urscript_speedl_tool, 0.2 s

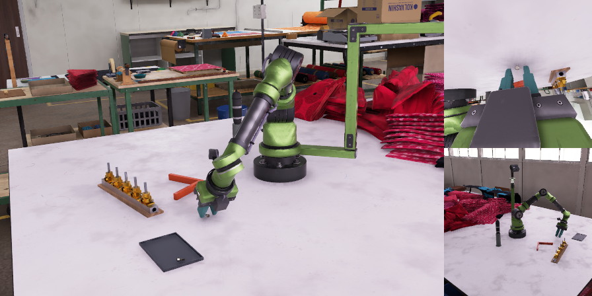R -60 518 1183, -27 76 59, -91 0 -41, 24. Camera 540, -1 29 96, 100 4 0

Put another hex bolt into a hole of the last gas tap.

speedl(in_tool([0.004, -0.007, -0.012, 0.01, -0.93, 0.01]), a=5)
rq_move(189)
